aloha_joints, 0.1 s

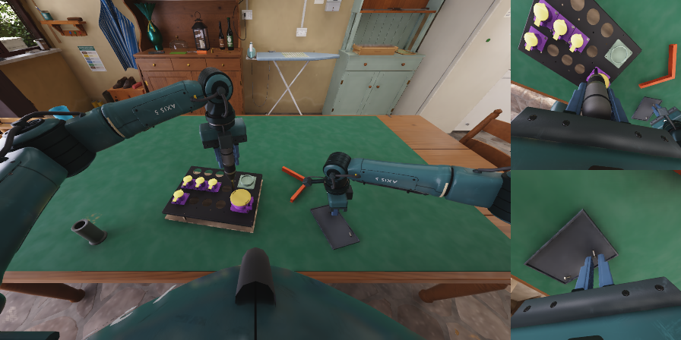R joints 75 47 -99 98 -110 85 -25, 442 -276 24, -5 -26 -97, 99 -17 0, 10. L joints 86 24 -78 88 -92 99 -102, 487 78 209, -3 -3 -100, 26 -96 2, 35. Torso joints 367. Base. Head 0 44. Camera 112 0 539, 72 0 -70, 0 -100 0
[1.500, 0.423, -1.365, 1.533, -1.599, 1.734, -1.776, 0.32, 1.317, 0.813, -1.733, 1.705, -1.915, 1.489, -0.439, 0.09, 0.367, 0.000, 0.000, 0.000, 0.001, 0.769]

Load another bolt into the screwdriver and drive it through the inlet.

[1.502, 0.423, -1.364, 1.534, -1.598, 1.736, -1.775, 0.23, 1.322, 0.820, -1.714, 1.713, -1.905, 1.506, -0.339, 0.09, 0.367, 0.000, 0.000, 0.000, 0.001, 0.768]
